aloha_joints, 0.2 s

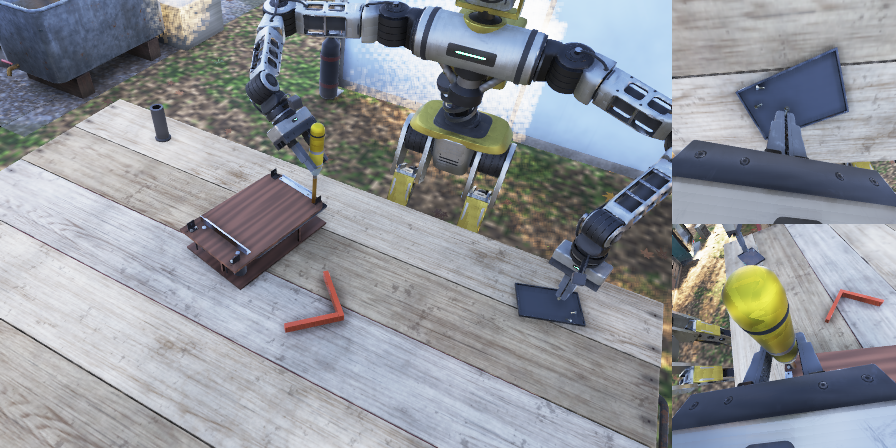R joints 82 75 -92 101 135 -57 -73, 434 -237 207, 12 76 -64, 99 -16 0, 33. L joints 68 73 -93 100 -101 68 12, 391 384 44, 0 0 -100, -32 -95 0, 2. Torso joints 409. Base. Camera 1273 182 921, -66 -28 -70, -44 90 6
[1.194, 1.268, -1.619, 1.753, -1.764, 1.194, 0.202, 0.02, 1.426, 1.307, -1.605, 1.764, 2.349, -0.994, -1.281, 0.30, 0.409, 0.000, 0.000, 0.000]

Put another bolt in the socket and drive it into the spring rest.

[1.194, 1.268, -1.619, 1.753, -1.764, 1.192, 0.201, 0.00, 1.430, 1.309, -1.600, 1.764, 2.355, -1.000, -1.278, 0.22, 0.410, 0.000, 0.000, 0.000]
